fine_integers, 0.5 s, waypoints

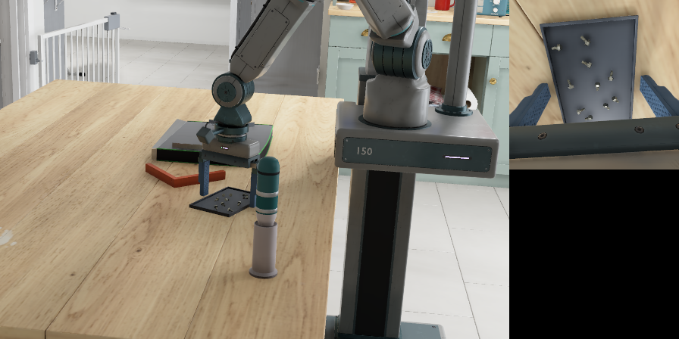R 318 -343 17, 1 0 -100, -41 -91 0, 110. Base. Camera 1964 -151 581, -95 -8 -29, -10 99 4
31795,-34255,1654,30704,-6598,97,10976,0,0,0

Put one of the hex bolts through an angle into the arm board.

32153,-34615,5822,31619,-5326,1832,10976,-1,0,2
